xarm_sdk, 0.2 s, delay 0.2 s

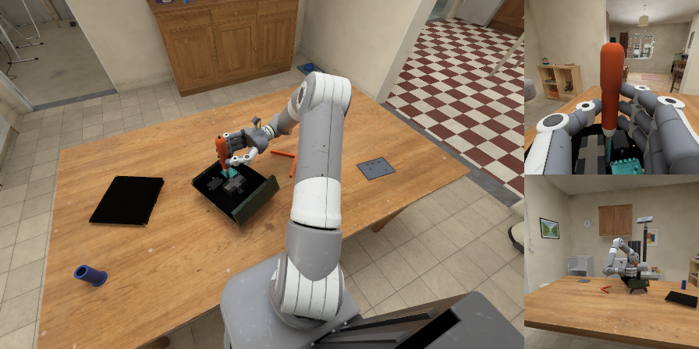R 533 18 211, -27 96 0, 96 27 -5, 23, tips 0 -26 175, 30 20 177, 0 20 178, -30 20 178. Base. Camera 8 124 776, 56 -26 -79, -42 -91 0
arm.set_servo_cartesian([532.6, 17.8, 211.4, -95.9, -87.3, 21.4])
arm.set_gripper_position(128)
arm.move_thumb(0.0, -26.4, 175.3)
arm.move_index(30.3, 20.2, 177.4)
arm.move_middle(0.0, 19.9, 177.7)
arm.move_ring(-30.3, 20.3, 177.7)
base.move(0.0, 0.0, 0.0)

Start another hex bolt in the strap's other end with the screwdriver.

arm.set_servo_cartesian([532.7, 17.7, 216.1, -97.3, -87.4, 22.8])
arm.set_gripper_position(47)
arm.move_thumb(0.0, -4.2, 167.2)
arm.move_index(30.3, 10.0, 174.3)
arm.move_middle(0.0, 6.0, 172.7)
arm.move_ring(-30.3, 7.6, 172.8)
base.move(0.1, 0.0, 0.0)
